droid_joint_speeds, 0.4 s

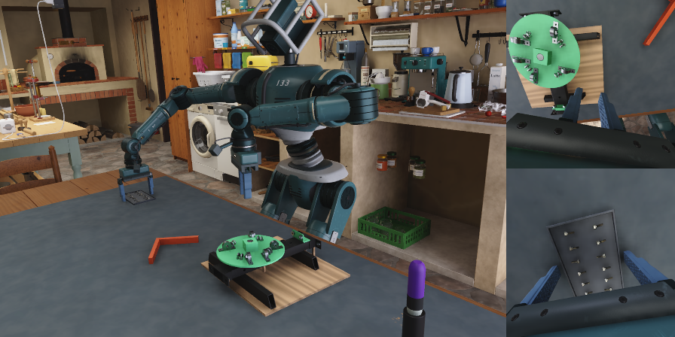R joints 82 68 -117 74 -83 57 -83, 431 -505 13, -1 1 -100, 100 -4 -1, 110. L joints 97 53 -101 113 -88 84 37, 420 217 197, 1 0 -100, -38 -92 0, 29. Torso joints 399. Base. Camera 1097 1103 584, -60 -75 -28, -77 63 -5

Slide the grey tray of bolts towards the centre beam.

[0.00, 0.00, 0.00, 0.00, 0.00, 0.00, 0.00, 0.35, 0.00, 0.00, 0.00, 0.00, 0.00, 0.00, 0.00, 0.74, 0.000, 0.000, 0.000, 0.000]
